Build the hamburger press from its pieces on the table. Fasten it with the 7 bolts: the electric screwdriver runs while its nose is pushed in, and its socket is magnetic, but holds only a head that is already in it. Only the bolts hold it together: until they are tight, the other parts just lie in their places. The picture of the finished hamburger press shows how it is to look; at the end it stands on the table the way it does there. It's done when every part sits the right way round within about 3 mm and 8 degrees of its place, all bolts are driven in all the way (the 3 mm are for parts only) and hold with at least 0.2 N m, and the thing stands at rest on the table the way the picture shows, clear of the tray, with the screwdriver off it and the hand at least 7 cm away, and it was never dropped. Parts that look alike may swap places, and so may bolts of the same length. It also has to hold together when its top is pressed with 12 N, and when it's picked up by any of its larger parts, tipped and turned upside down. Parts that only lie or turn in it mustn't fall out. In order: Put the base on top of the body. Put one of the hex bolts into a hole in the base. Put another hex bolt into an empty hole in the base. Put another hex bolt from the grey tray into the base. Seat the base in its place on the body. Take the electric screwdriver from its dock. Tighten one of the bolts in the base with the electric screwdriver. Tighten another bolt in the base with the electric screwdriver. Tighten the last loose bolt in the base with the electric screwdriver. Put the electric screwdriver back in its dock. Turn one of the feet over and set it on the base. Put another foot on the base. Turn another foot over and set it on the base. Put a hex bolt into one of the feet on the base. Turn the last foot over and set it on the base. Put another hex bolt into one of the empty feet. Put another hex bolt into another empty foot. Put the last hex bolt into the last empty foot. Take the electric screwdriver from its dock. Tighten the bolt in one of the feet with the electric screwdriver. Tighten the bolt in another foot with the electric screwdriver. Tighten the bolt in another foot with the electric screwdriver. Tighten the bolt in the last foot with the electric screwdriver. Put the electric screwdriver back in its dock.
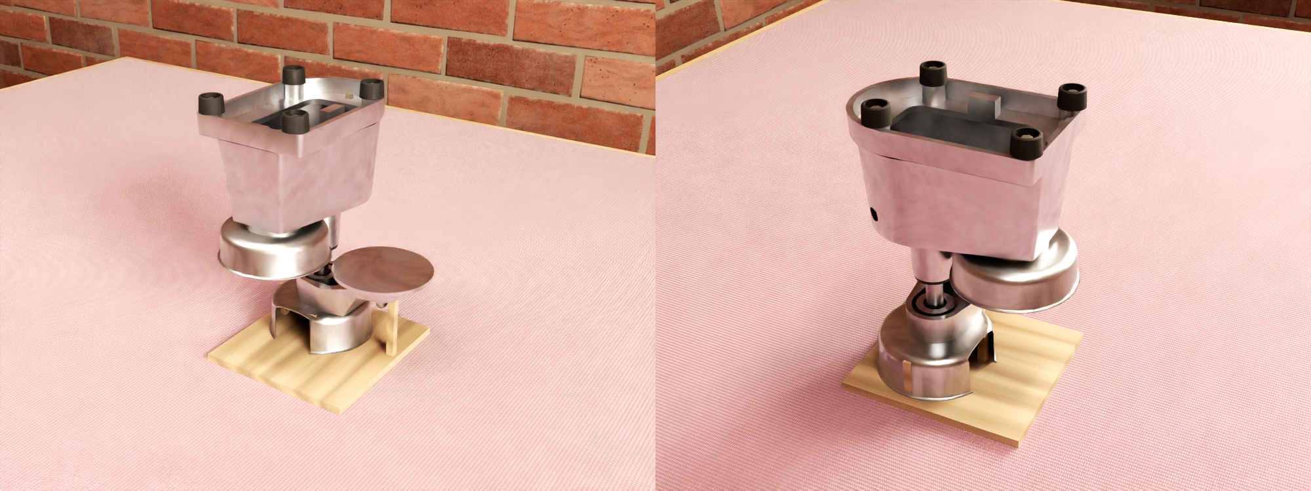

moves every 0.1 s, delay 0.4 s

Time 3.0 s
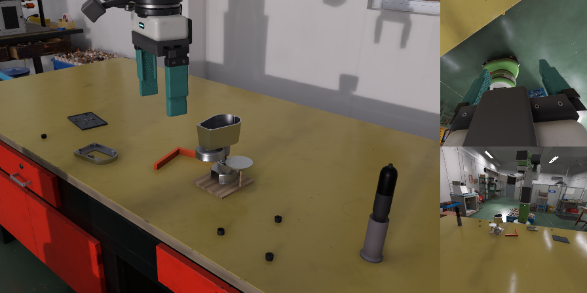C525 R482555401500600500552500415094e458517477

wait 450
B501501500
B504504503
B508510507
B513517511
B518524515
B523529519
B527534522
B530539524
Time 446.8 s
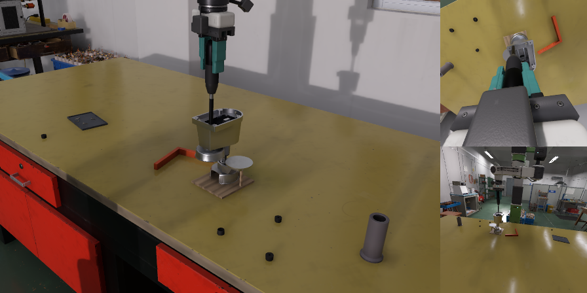C525 R499565489499600501434499575032e453505557

hold
hold
hold
hold
hold
hold
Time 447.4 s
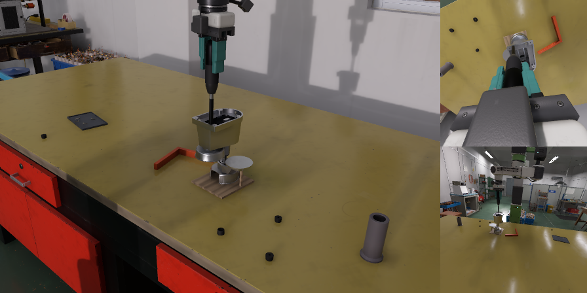C525 R499565489499600501434499575032e453505557

hold
hold
hold
hold
hold
hold
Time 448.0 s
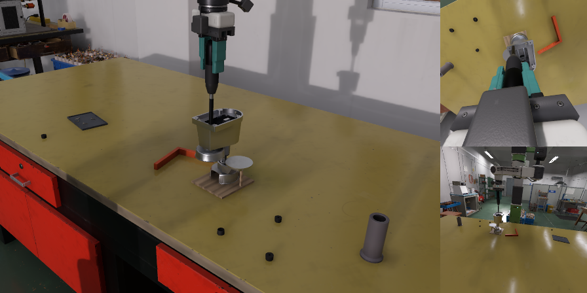C525 R499565489499600501434499575032e453505557

hold
hold
hold
hold
hold
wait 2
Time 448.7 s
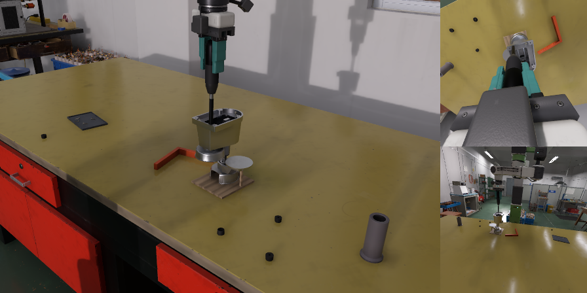C525 R499565489499600501434499575032e453505557

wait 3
R500500500
R500499500
R500498500
R500498500
hold
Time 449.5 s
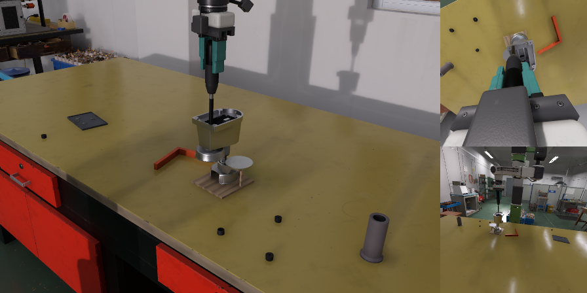C525 R499565489499600501434499575032e453505557

R499499500
hold
hold
hold
hold
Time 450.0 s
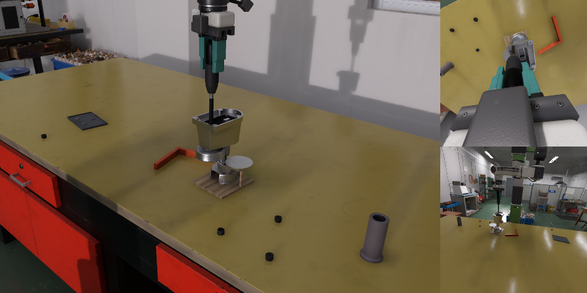C525 R499565489500600500434500575032e452506557

hold
hold
hold
hold
hold
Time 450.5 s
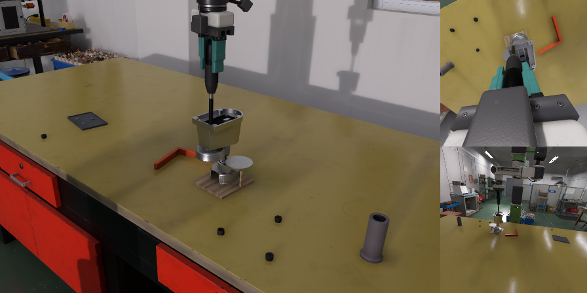C525 R499565489500600500434500575032e452506557

hold
hold
hold
hold
hold
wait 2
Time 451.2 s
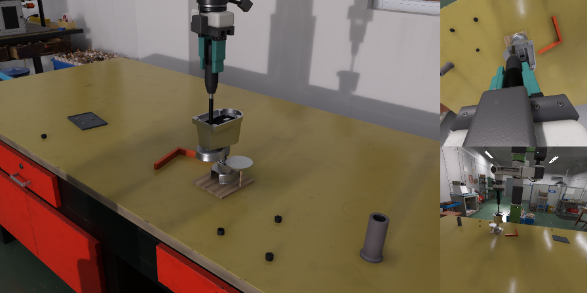C525 R499565489500600500434500575032e452506557

hold
hold
hold
hold
hold
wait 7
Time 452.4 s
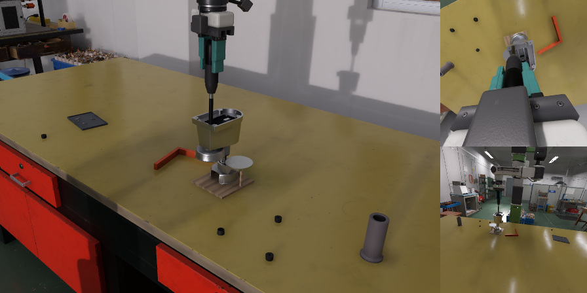C525 R499565489500600500434500575032e452506557

hold
hold
R500499501
hold
hold
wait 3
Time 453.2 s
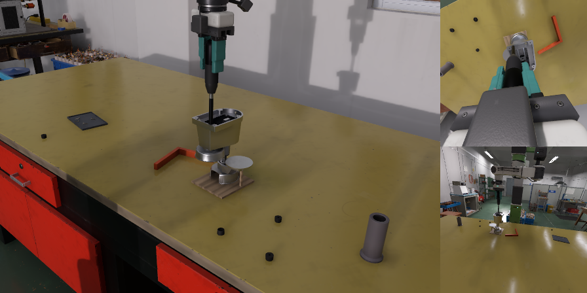C525 R499565490500600500434500575032e452506557

hold
hold
hold
hold
hold
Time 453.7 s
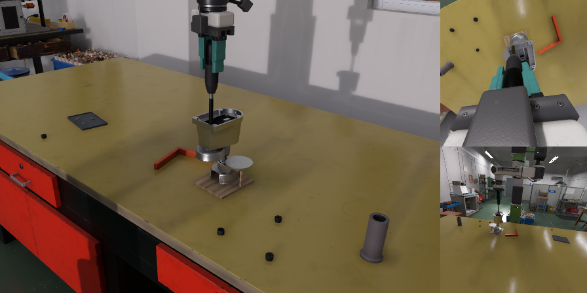C525 R499565490500600500434500575032e452506557

hold
hold
hold
hold
hold
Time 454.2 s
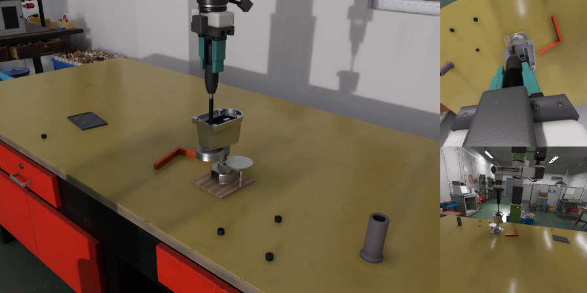C525 R499565490500600500434500575032e452506557

hold
hold
hold
hold
hold
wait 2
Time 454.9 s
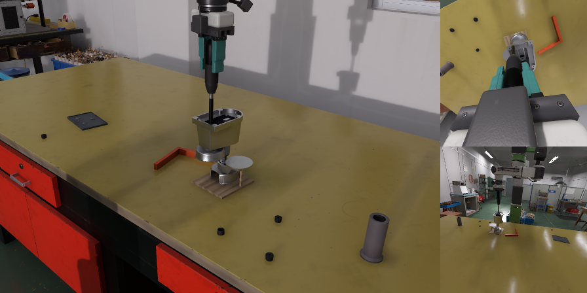C525 R499565490500600500434500575032e452506557

hold
hold
hold
hold
hold
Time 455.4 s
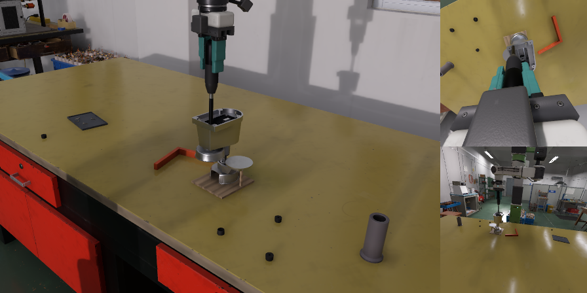C525 R499565490500600500434500575032e452506557

hold
hold
hold
hold
hold
